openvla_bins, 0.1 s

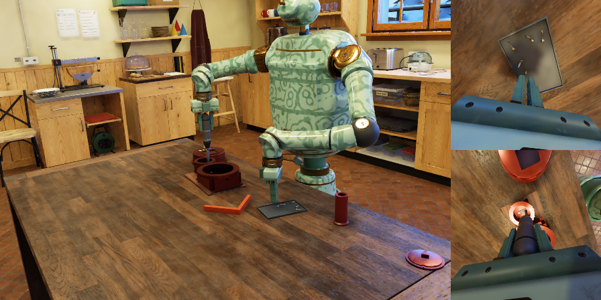R -82 -94 1735, 5 96 29, 97 -12 22, 36. L 170 167 1419, 7 95 30, -28 31 -91, 7. Base. Camera 615, -6 -96 -29

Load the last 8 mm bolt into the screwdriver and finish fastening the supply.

128 128 128 128 128 128 59 128 128 128 128 128 128 20 128 128 128
